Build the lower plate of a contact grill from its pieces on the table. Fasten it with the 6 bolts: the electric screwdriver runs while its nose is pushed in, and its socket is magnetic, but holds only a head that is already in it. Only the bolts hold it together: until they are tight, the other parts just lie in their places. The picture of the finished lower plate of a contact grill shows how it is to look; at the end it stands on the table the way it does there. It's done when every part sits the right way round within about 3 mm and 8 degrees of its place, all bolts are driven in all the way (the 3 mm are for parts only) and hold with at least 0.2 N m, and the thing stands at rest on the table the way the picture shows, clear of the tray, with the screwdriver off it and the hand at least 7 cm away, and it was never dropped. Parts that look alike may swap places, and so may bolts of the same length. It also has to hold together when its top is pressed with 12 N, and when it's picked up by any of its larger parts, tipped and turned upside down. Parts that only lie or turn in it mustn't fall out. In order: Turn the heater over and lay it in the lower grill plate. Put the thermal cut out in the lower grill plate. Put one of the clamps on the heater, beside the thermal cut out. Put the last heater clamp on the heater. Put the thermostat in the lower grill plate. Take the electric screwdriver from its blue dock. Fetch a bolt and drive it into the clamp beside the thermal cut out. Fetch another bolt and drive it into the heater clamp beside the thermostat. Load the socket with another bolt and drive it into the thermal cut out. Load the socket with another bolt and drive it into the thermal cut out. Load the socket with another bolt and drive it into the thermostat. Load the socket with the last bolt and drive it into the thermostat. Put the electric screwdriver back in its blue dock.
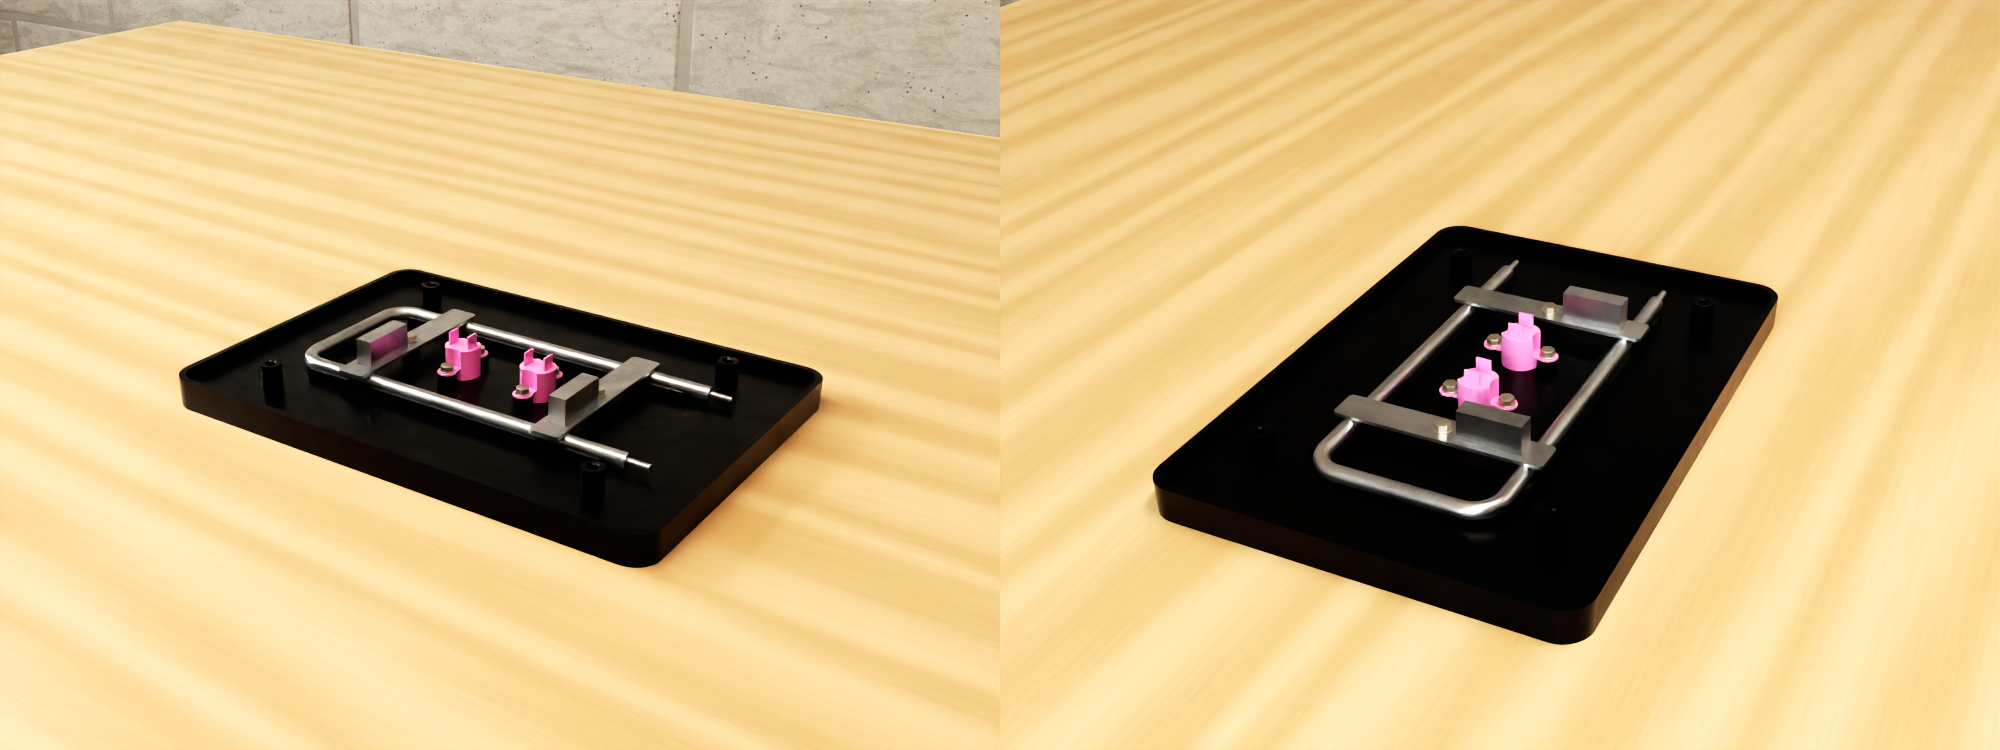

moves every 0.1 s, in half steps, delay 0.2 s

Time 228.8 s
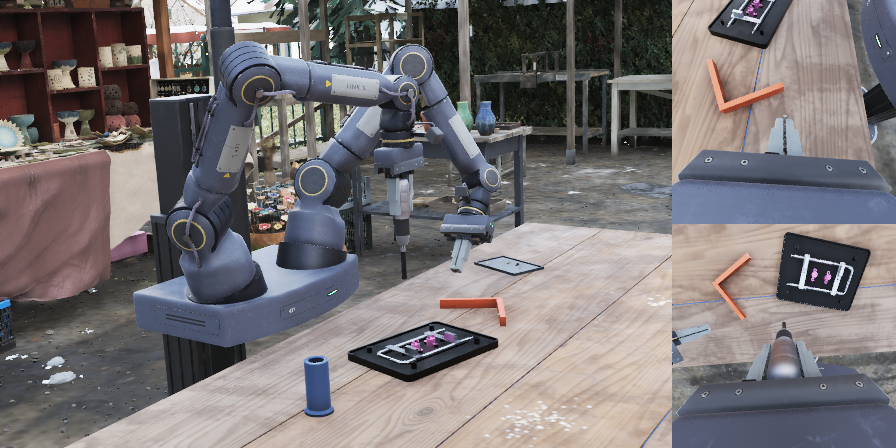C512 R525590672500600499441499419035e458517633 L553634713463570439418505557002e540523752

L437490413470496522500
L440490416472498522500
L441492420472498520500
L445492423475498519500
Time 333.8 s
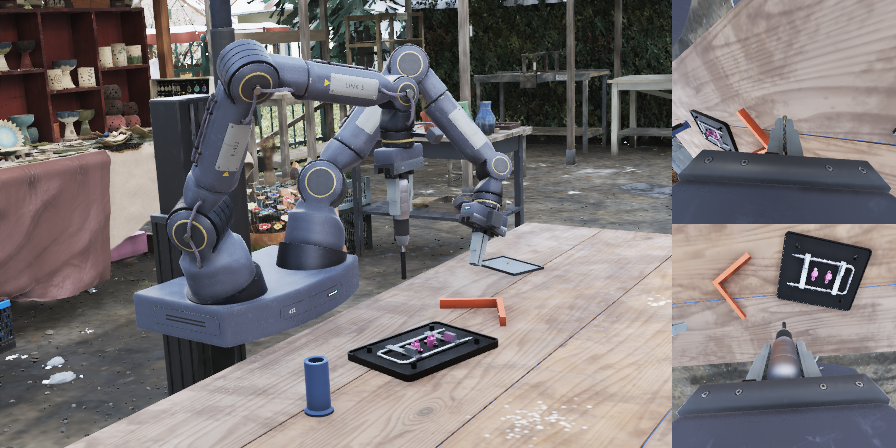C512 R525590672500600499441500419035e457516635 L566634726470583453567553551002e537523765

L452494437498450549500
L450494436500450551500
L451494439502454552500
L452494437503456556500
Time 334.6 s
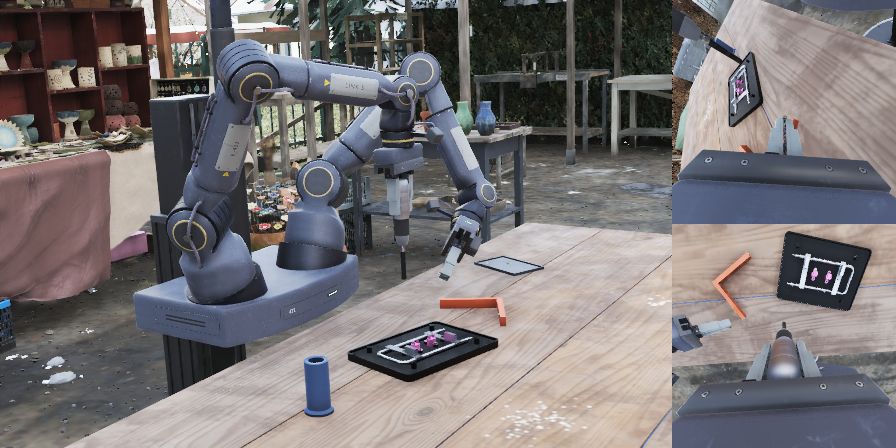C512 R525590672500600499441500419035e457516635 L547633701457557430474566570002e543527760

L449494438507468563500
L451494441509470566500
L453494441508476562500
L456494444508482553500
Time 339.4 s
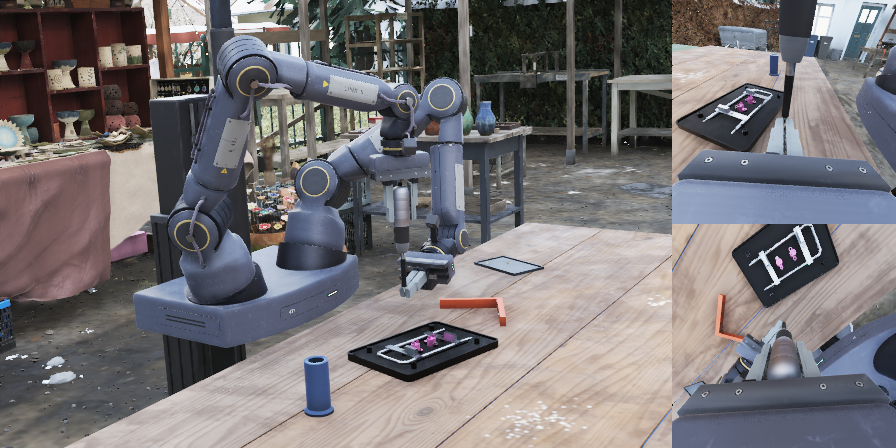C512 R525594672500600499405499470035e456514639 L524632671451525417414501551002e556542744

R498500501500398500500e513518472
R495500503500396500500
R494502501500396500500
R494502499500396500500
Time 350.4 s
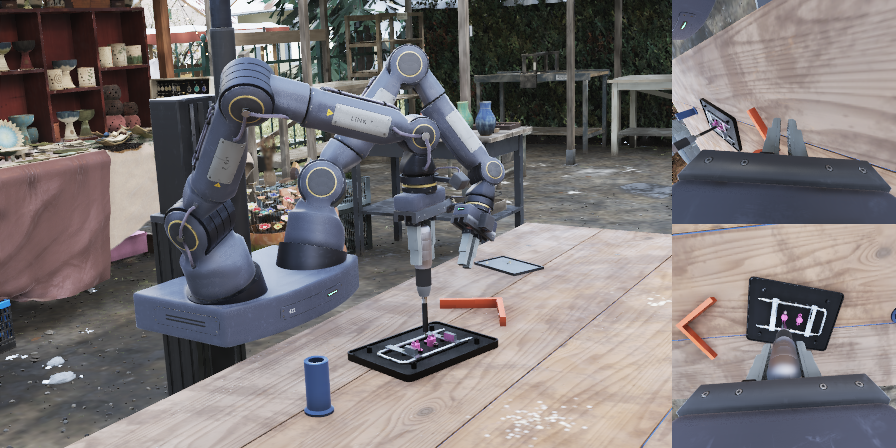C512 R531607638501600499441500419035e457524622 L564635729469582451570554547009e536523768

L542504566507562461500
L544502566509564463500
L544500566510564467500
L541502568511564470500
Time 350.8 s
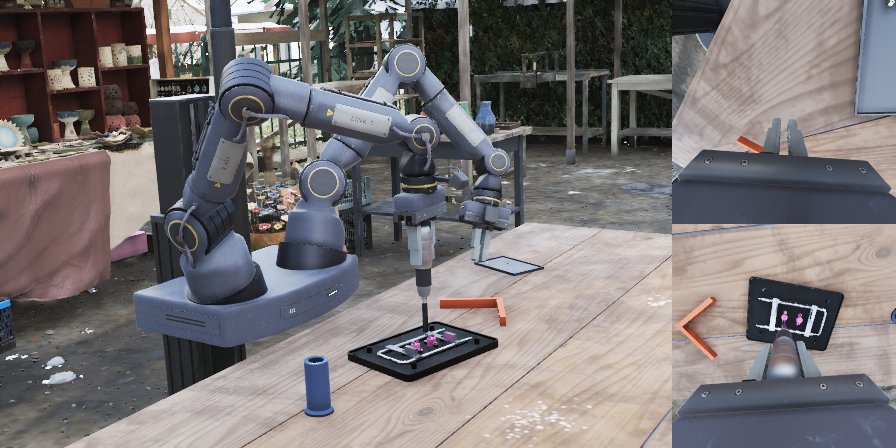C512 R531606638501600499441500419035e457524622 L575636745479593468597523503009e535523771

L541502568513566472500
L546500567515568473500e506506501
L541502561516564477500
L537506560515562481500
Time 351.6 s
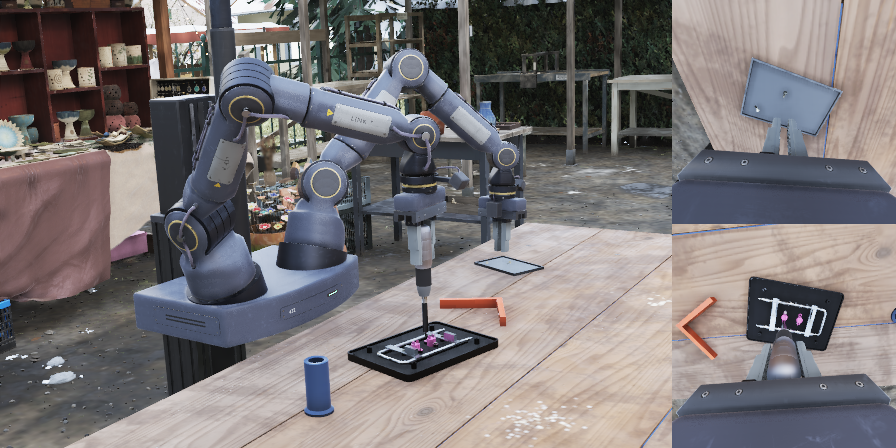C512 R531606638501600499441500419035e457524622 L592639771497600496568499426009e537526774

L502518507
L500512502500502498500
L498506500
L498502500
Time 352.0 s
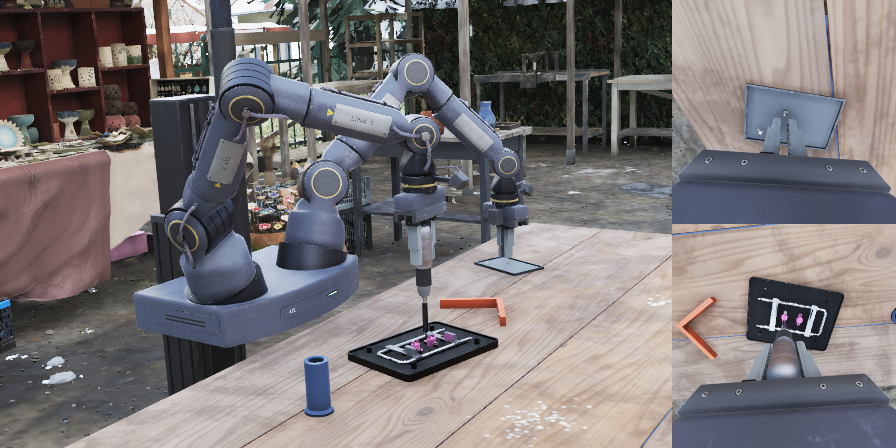C512 R531606638501600499441500419035e457524622 L595644775499600500556501417009e540529774

L498500501
hold
hold
hold
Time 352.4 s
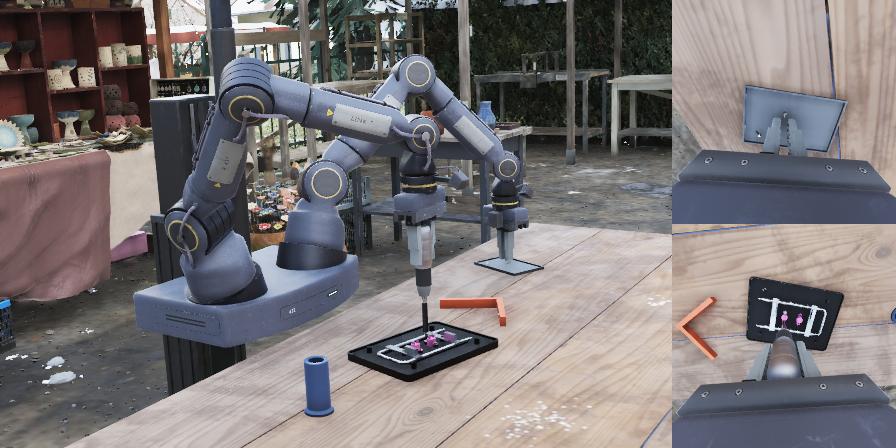C512 R531606638501600499441500419035e457524622 L595645775500600500556501417009e541529774

hold
hold
hold
hold
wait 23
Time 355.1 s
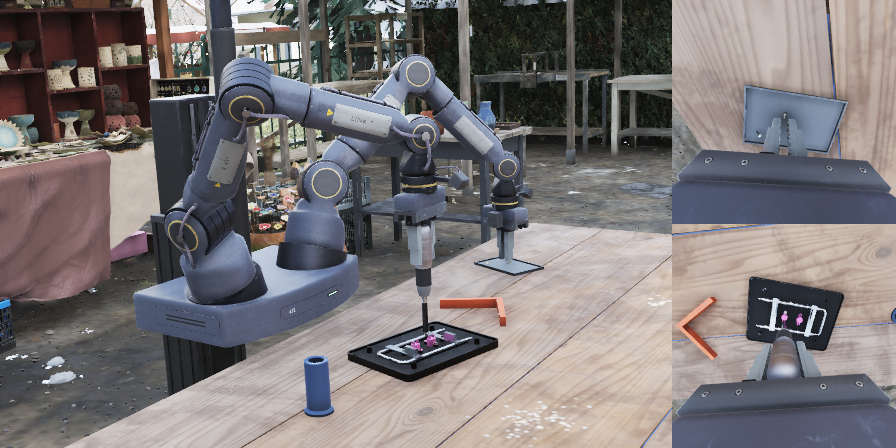C512 R531606638501600499441500419035e457524622 L595645775500600500556501417009e541529775

R498498500
R498500500
R498502500
R498504500
R498504500
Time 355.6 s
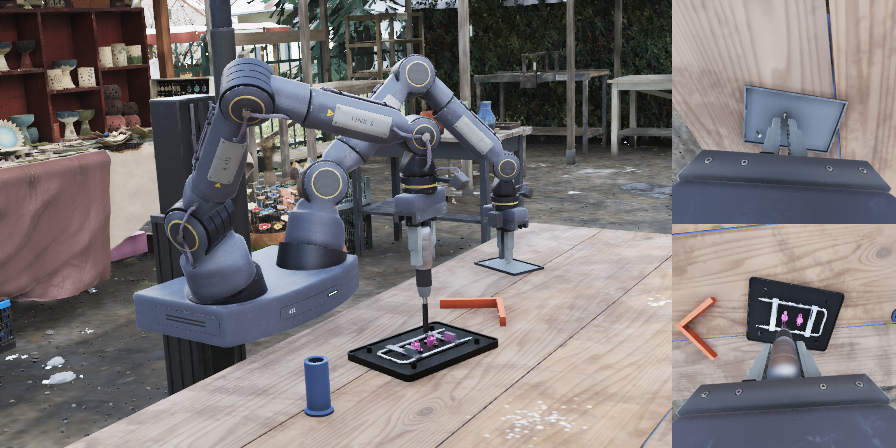C512 R532607638501600499441500419035e458524622 L595645775500600500556501417009e541529775

R496502499
R496502499
R496502499
R498502500
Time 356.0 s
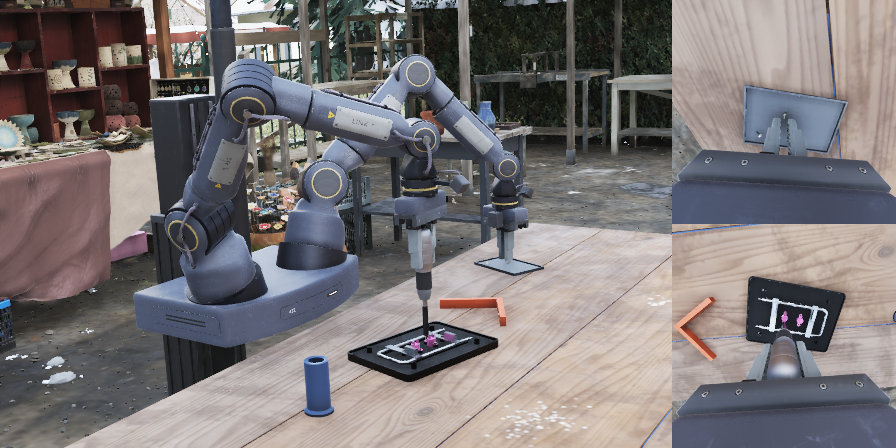C512 R531608638500600499441500419035e458524622 L595645775500600500556501417009e541529775

R498502500
R498496500
hold
hold
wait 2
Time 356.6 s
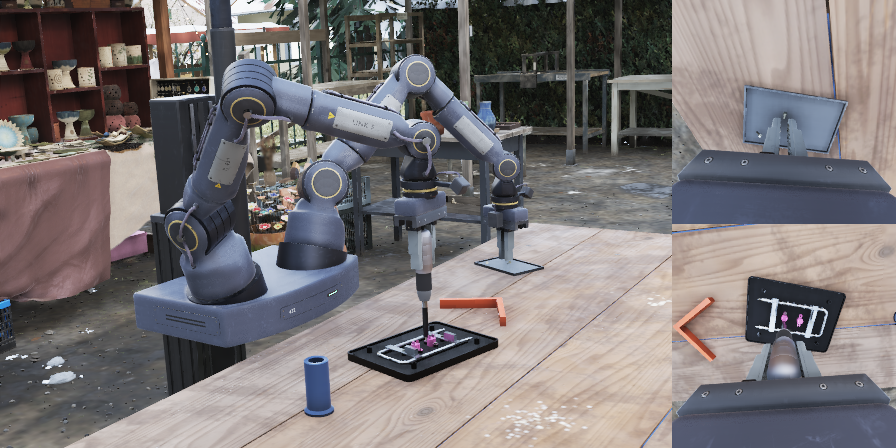C512 R531609638501600499441500419035e458524622 L595645775500600500556501417009e541529775

hold
R498498500
hold
R498500500
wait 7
R498498500
R496500499
R496502499
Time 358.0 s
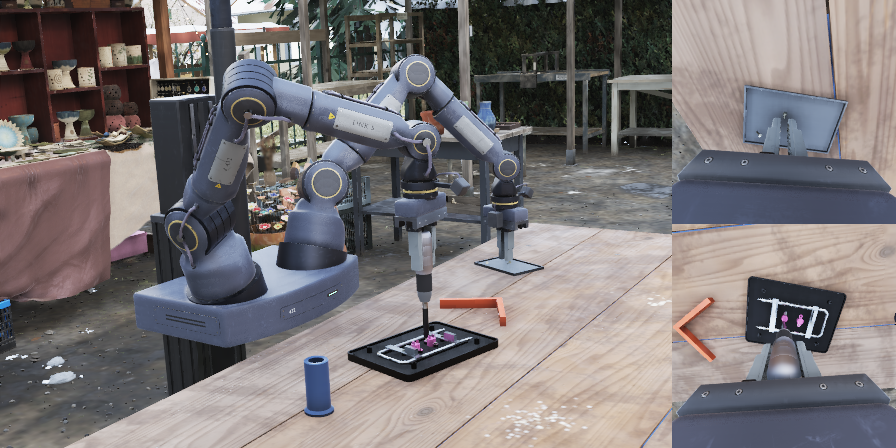C512 R532609638501600499441500419035e458524622 L595645775500600500556501417009e541529775

R496502499
R498502501
R498502501
R498496500
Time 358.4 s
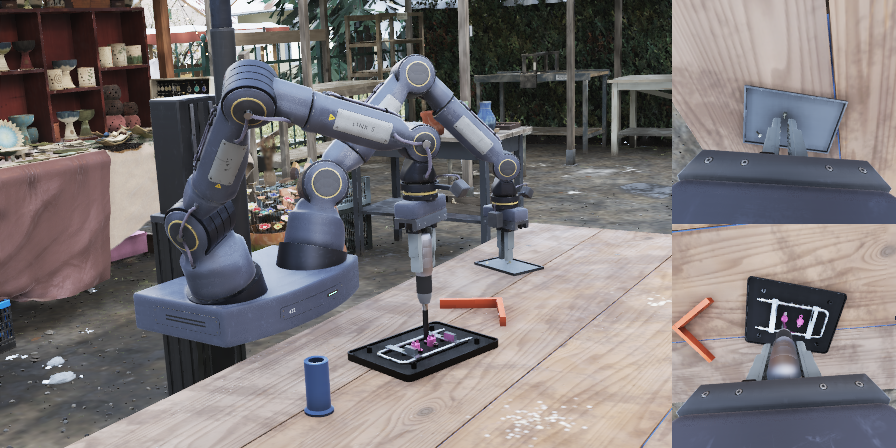C512 R532610638501600499441500419035e459525622 L595645775500600500556501417009e541529775

hold
hold
hold
hold
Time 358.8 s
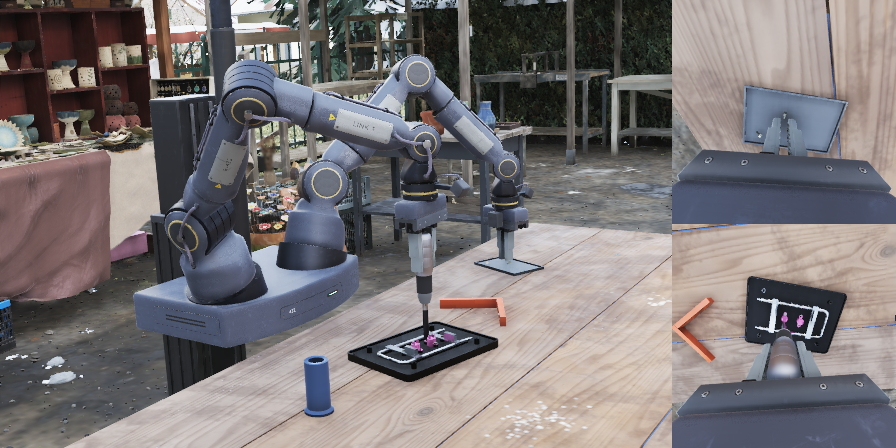C512 R532610638500600499441500419035e459525622 L595645775500600500556501417009e541529775

hold
hold
R498498501
R498500501
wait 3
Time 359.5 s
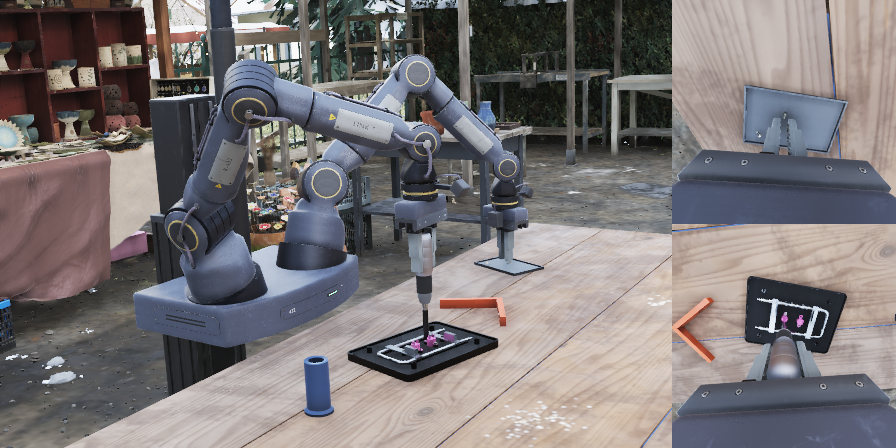C512 R532610638500600499441499419035e459525622 L595645775500600500556501417009e540529775

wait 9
R496502499
R496504499
R498508500
R498510500
hold
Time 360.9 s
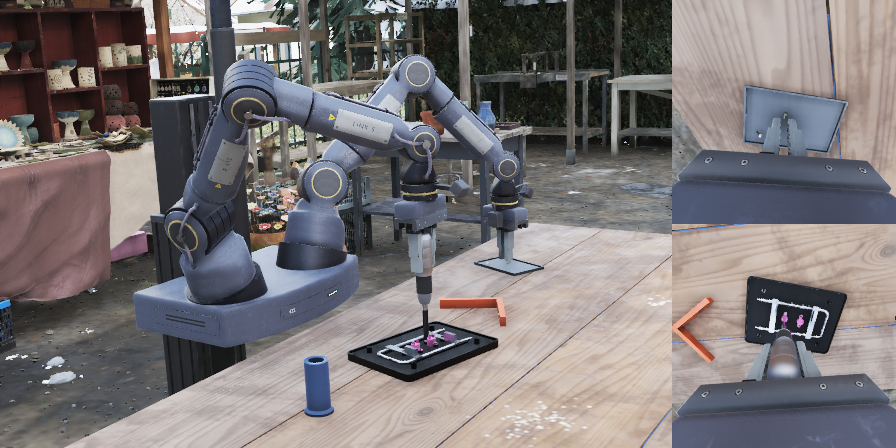C512 R532610638501600499441499419035e459525622 L595645775500600500556500417009e541529775

hold
hold
hold
R496506499
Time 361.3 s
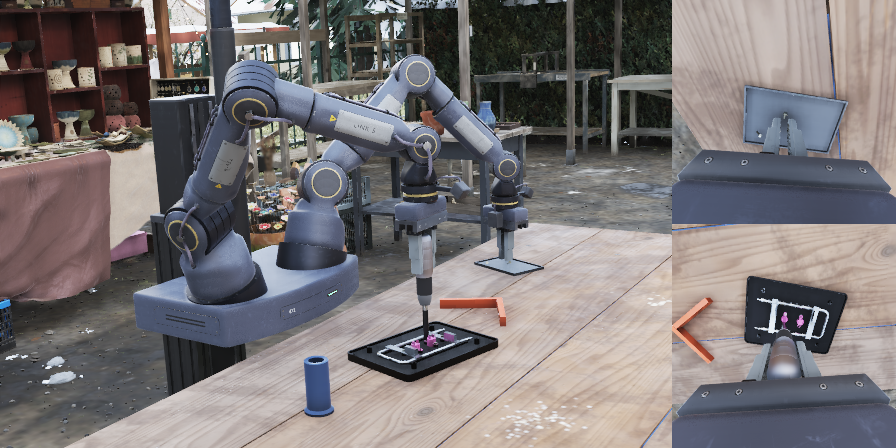C512 R532611638500600498441499419035e459525622 L595645775500600500556501417009e541529775

hold
hold
R498506500
hold
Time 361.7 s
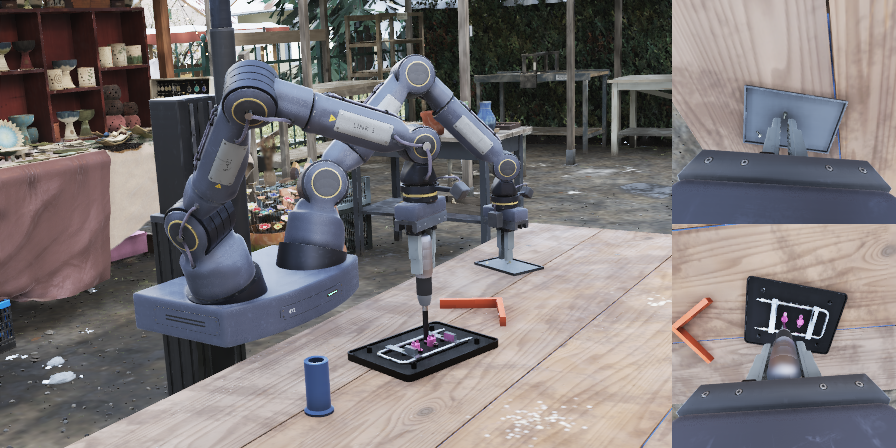C512 R532611638500600499441499419035e459525622 L595645775500600500556501417009e541529774

hold
hold
hold
hold
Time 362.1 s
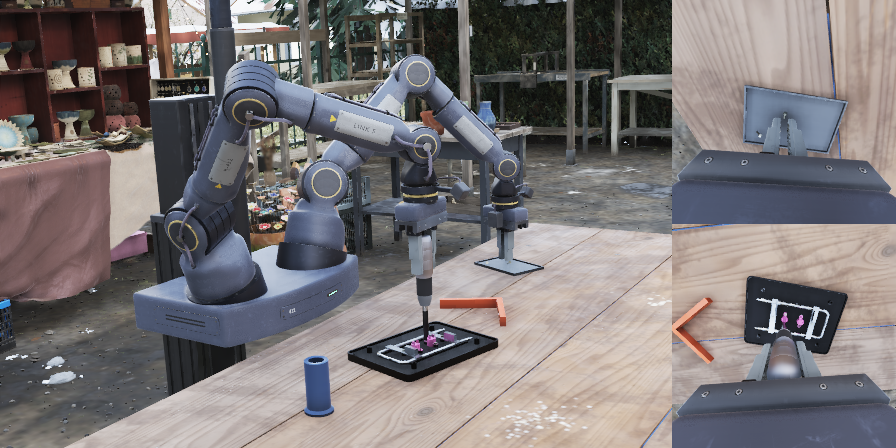C512 R532611638500600499441499419035e459525622 L595645775500600500556501417009e541529774

hold
R496506499
hold
hold
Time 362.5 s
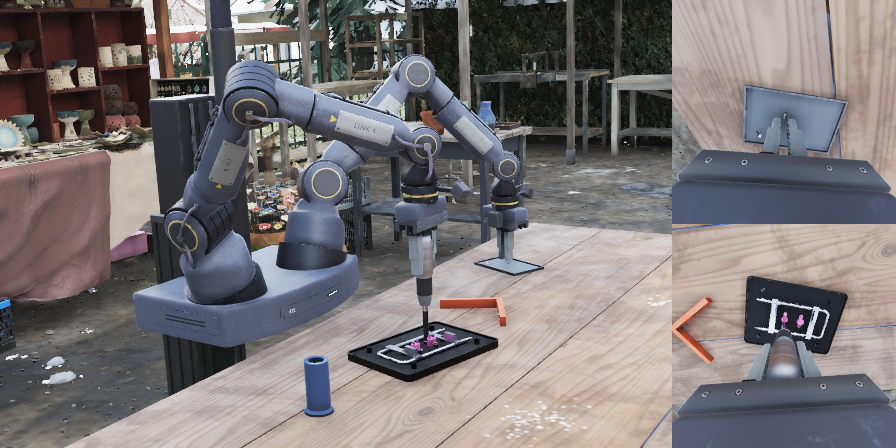C512 R532611638500600499441499419035e459525622 L595645775500600500556501417009e541529774

hold
hold
R498506500
hold
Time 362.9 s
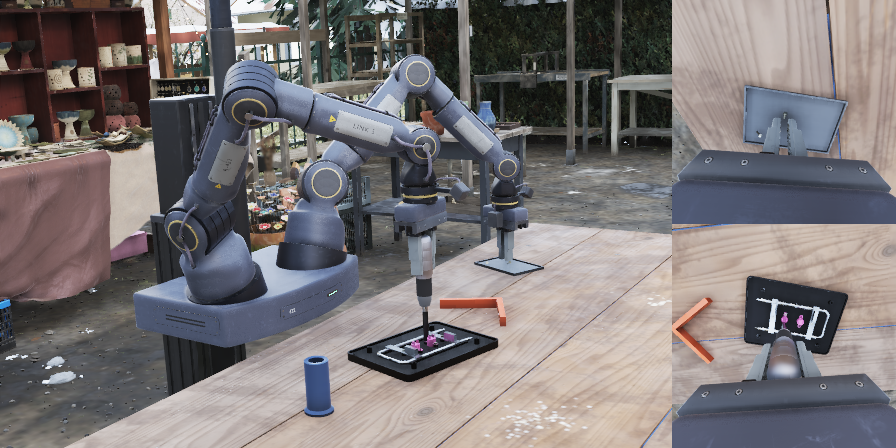C512 R532611638501600499441499419035e459525622 L595645775500600500556501417009e541529774

hold
hold
hold
hold
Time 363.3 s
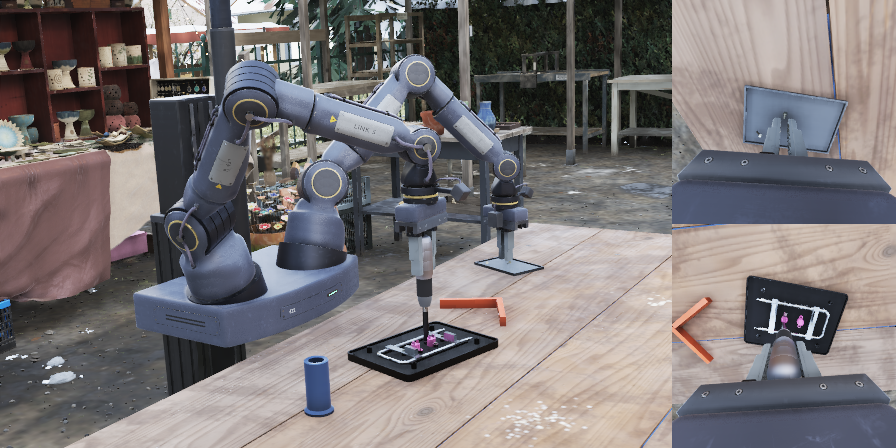C512 R532611638500600499442499419035e459525622 L595645775500600500556501417009e541529774

hold
R496506501
hold
hold
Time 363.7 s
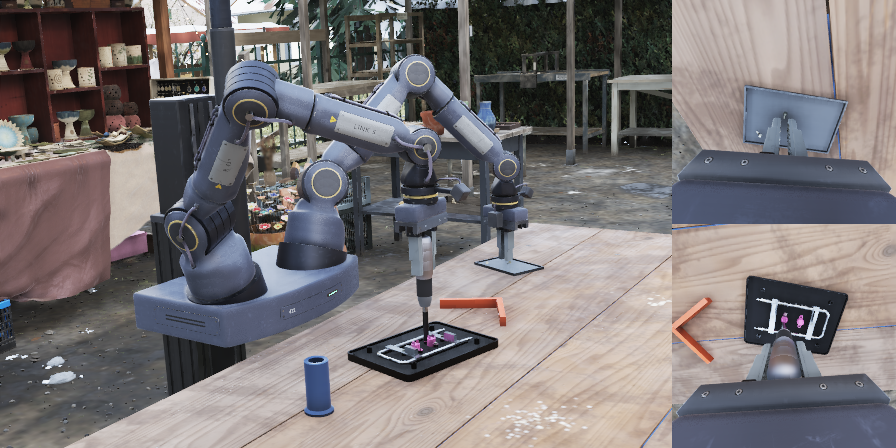C512 R532611638500600499441499419035e459525622 L595645775500600500556501417009e541529774

hold
hold
hold
hold
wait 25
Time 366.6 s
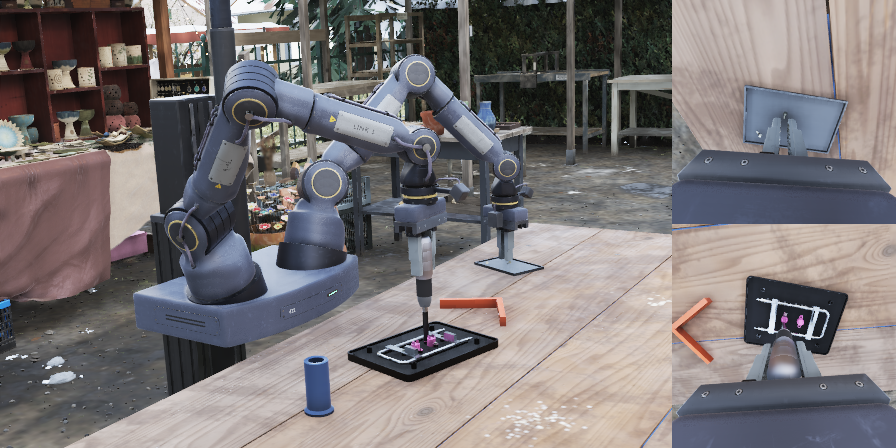C512 R531612638501600499441499419035e459525622 L595645775500600500556501417009e541529774

hold
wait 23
R498504500 L498500500500502500500
R498502500500498500500 L498504500500504500500
R498498500500494500500 L498506500500506500500
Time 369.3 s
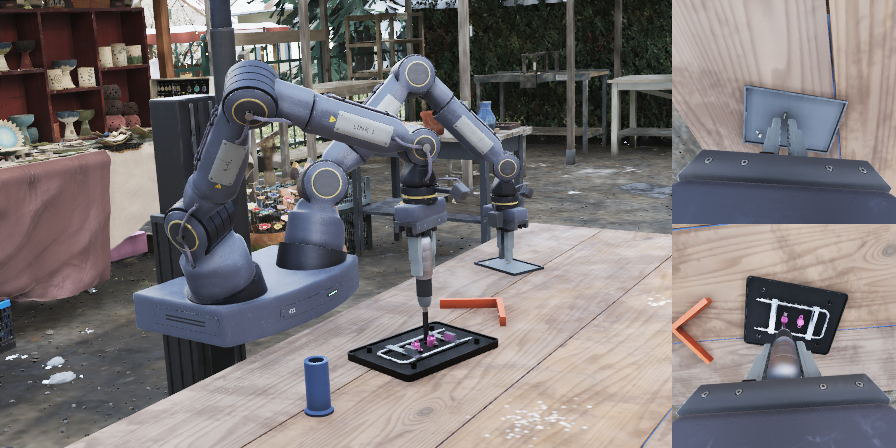C512 R531612638501600499441499419035e459525622 L595645775500600500556501417009e541529774

R498496500500492500500 L498508500500506500500
R496494499500492500500 L498508500500506500500
R496488499500494500500 L496508499
R496476499 L496506499500502498500
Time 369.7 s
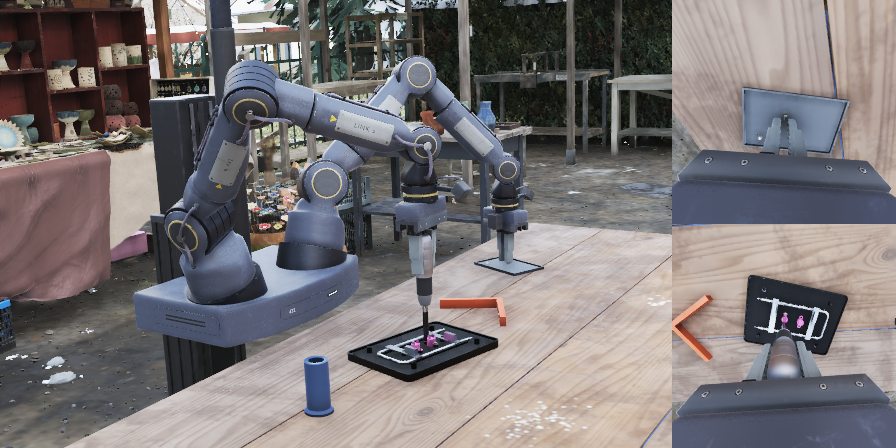C512 R532611638500600499444499417035e459525622 L595646775499600500553501415009e542530775

R496464499500502500500 L496504499
R498464500500506498500 L498502500
R498466500500508500500 L498502500500500500491
R498474500500508500500
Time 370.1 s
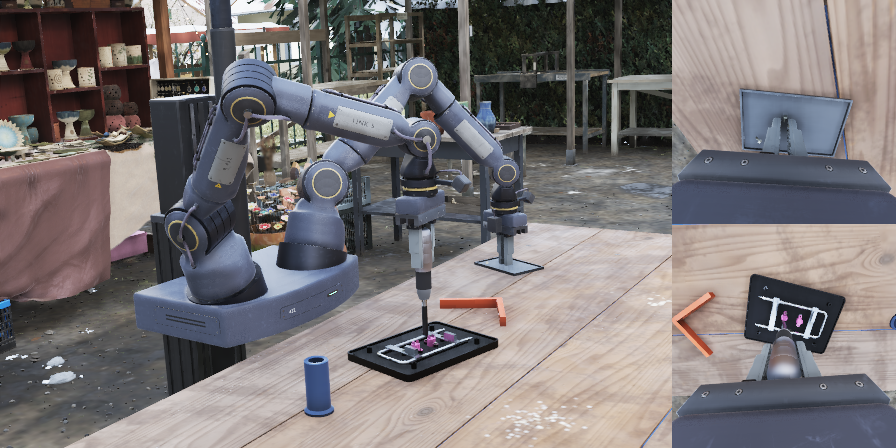C512 R531607638500600499445499416035e458524622 L594648775500600501552500414009e542531775

R498480500500506500500
hold
hold
hold
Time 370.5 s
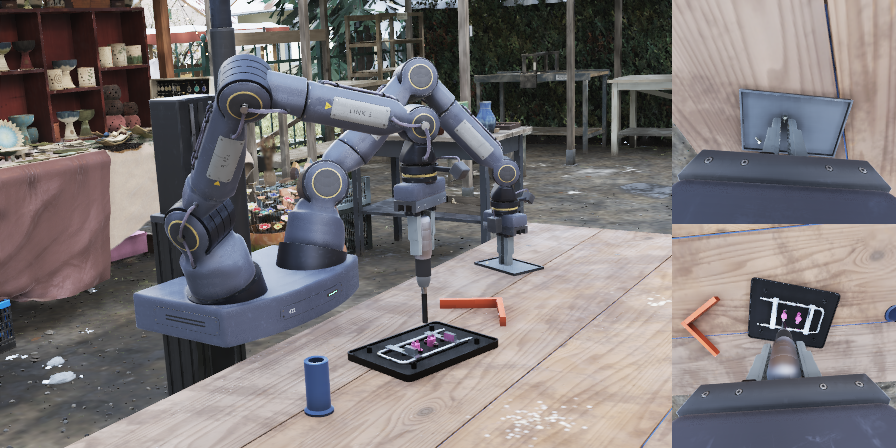C512 R531602638500600499441499419035e456522624 L595648775500600500552500414004e542531775

hold
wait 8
R498496501
R496492507 L498498501
R494488517 L498492501
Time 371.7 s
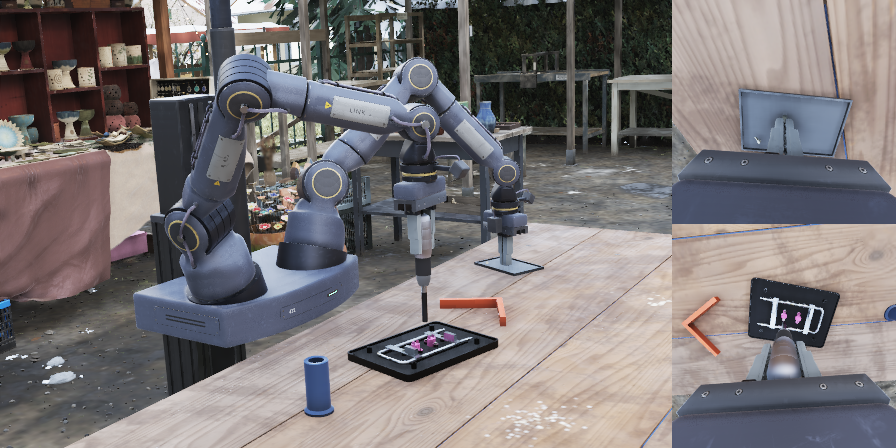C512 R531601638500600499441499419035e456522624 L595648775500600500552500414002e542531775

R491482531 L498482501
R490476543 L497472497
R486470556 L494464492498496501500
R484464566 L491460487495488503500
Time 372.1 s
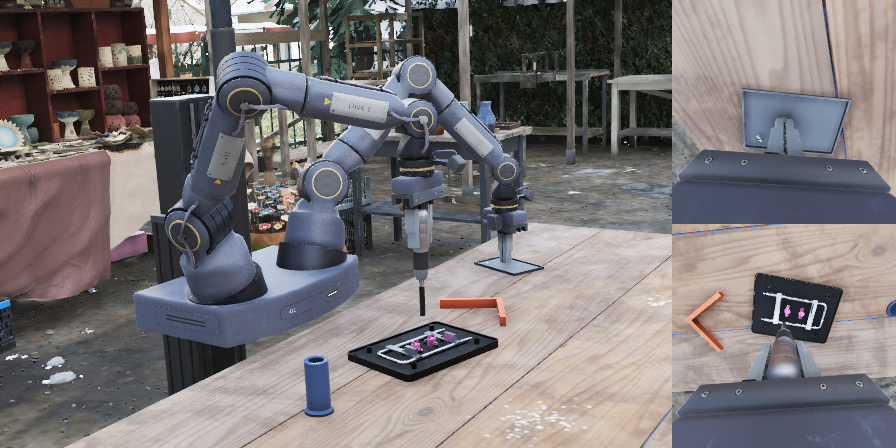C512 R530598644500600499441499419035e456520626 L594645775500600501552501414002e540529775

R482460576 L483462477493476504500
R481460578 L474466465490464508500
R481468570e502492519 L464478452487452513500
R483476560 L460486443486442517500
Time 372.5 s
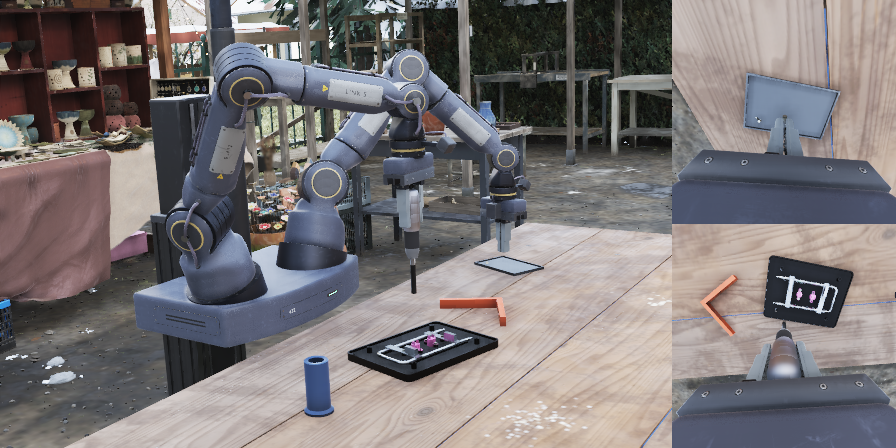C512 R527591660500600499441499419035e455517632 L591637770497600495565498424002e536525774

R486486548 L456494436485434521500
R489494536 L454496433486432523500
R493502521 L452498433487434528500
R496506509 L451496431487434530500
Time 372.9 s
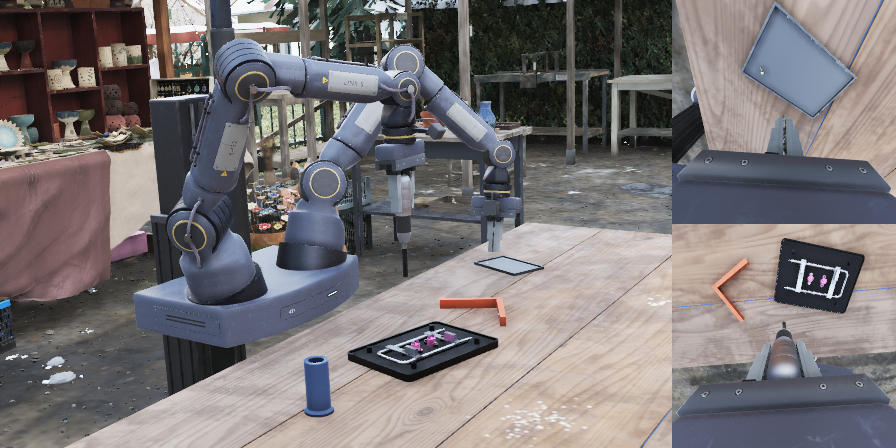C512 R525588670500600499441499419035e456516635 L584636759489598483590503456002e534523773

R498506501 L452496433488434532500
R498504500 L452496433492434535500
R498502500 L452496433493436539500
L452496433494440540500
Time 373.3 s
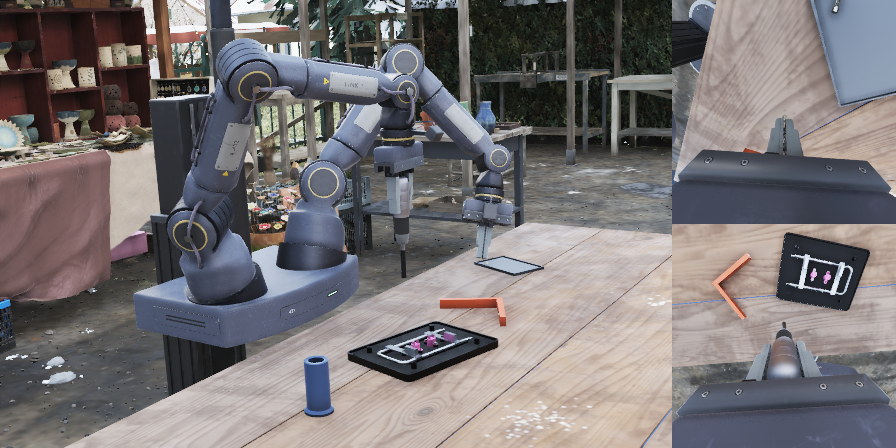C512 R525590672500600499441499419035e457516635 L572635743478591466596526509002e534522770

L452496433496440542500
L452494433497440545500
L454494435497444547500
L452496433498446549500
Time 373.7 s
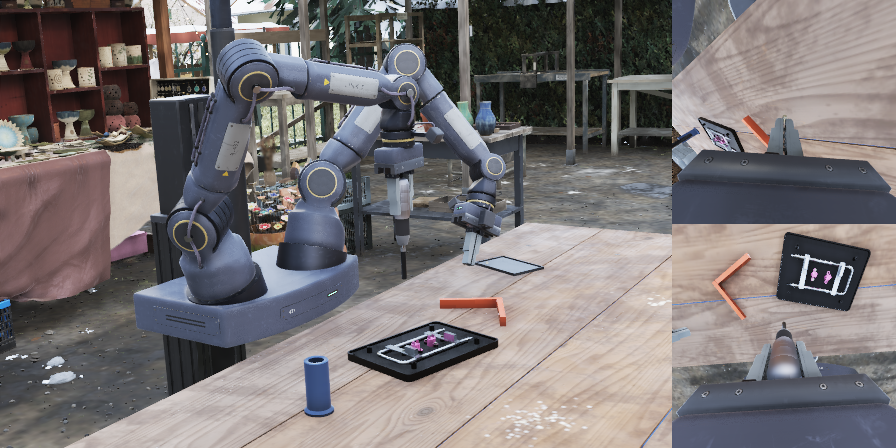C512 R525590672500600499441499419035e457516635 L564635730471583453575551543002e535522768

L452496433501446554500
L454494433501450554500
L454494433503452556500
L456494436505456557500
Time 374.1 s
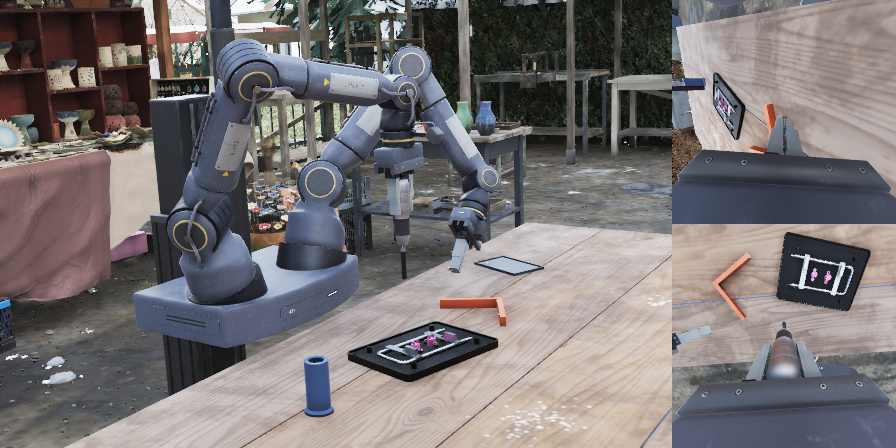C512 R525590672500600499441499419035e457516635 L553634714462569438522571567002e539525764

L454494435506456559500
L454494435506460561500
L452494435507462563500
L454494435510466562500e529524466
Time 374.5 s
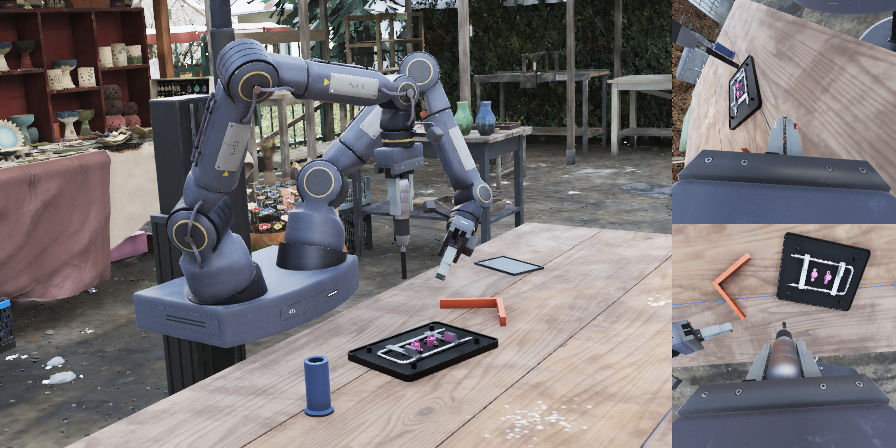C512 R525590672500600499441499419035e457516635 L545633702457556430475567569002e543527761

L454494435509468564500
L454494435509470566500
L459494441510476562500
L458494443509480556500
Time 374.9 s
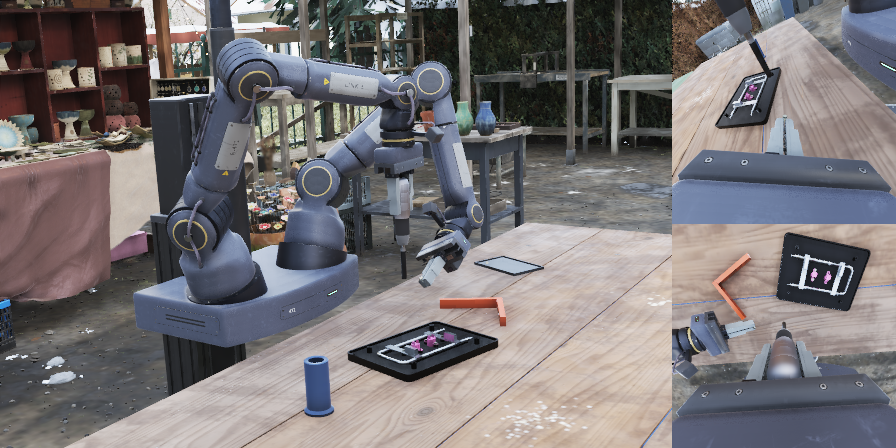C512 R525590672500600499441499419035e457516635 L534632686452538421428535560002e551535753

L463496448508486543500
L470498456505490532500
L479498468502494517500
L483498475502498509500
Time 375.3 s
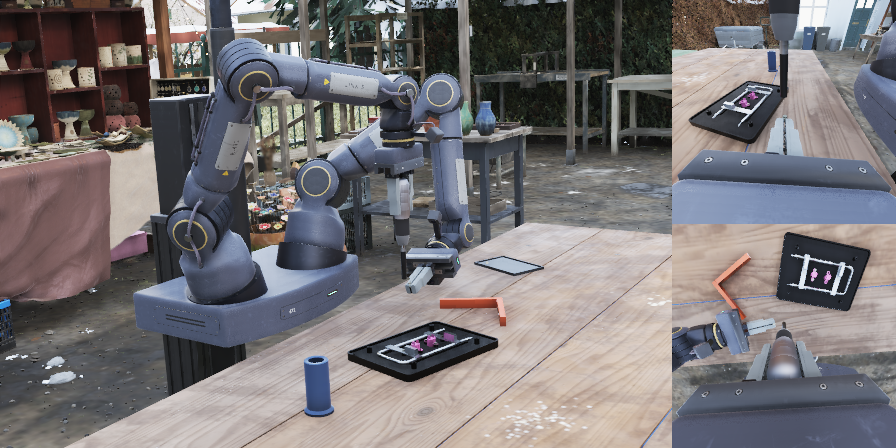C512 R525590672500600499441499419035e457516635 L527632675450526417415504552002e555541747

L489498485
L494500492500500500500
L497500497
hold
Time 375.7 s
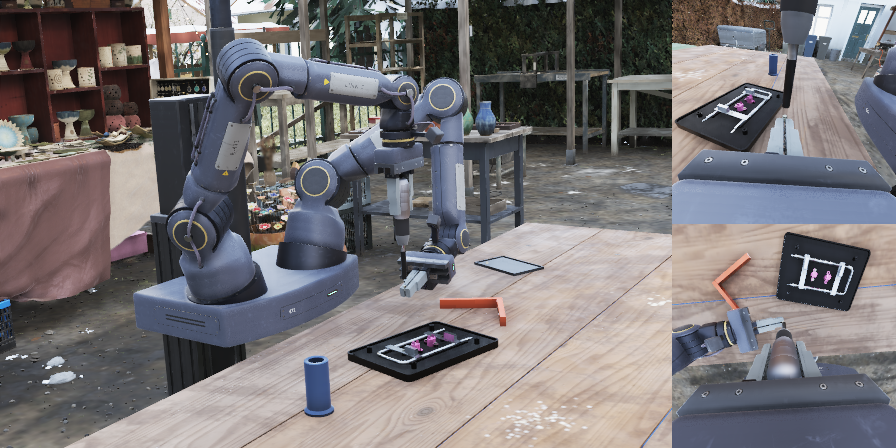C512 R525590672500600499441499419035e457516635 L525632672450525417414500552002e556542745

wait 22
R498498500500506500500
R496504499500520500500
R496508501500534500500
R496508501500542498500
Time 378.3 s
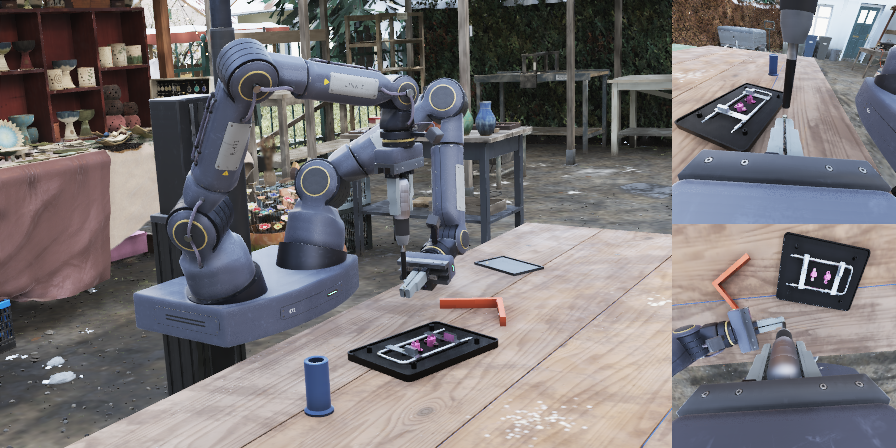C512 R525590672500600499440499420035e457516635 L524632671450525417414500552002e556542745

R498506500500542498500
R498504500500538500500
R498504500500538500500 L498498500
R498504500500540500500
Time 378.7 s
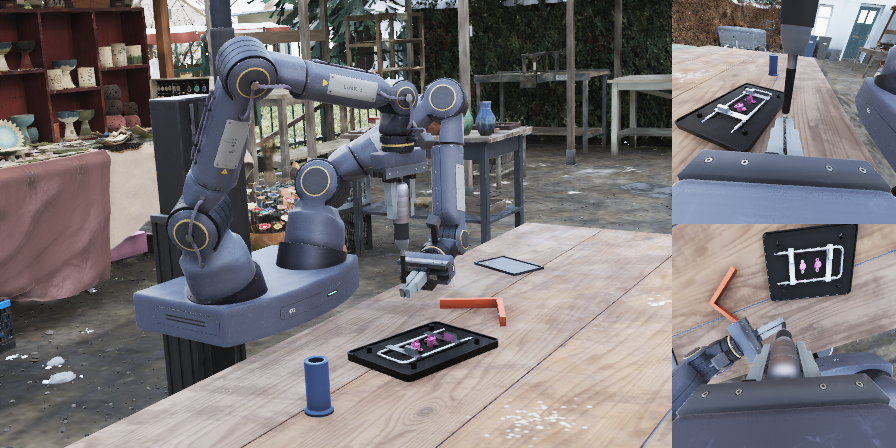C512 R525592672500600499418500443035e456514638 L524632671450525417414500552002e556542745

R498502500500540500500
R498500501500540500500
R498500500
R498500500500470500500e505508487
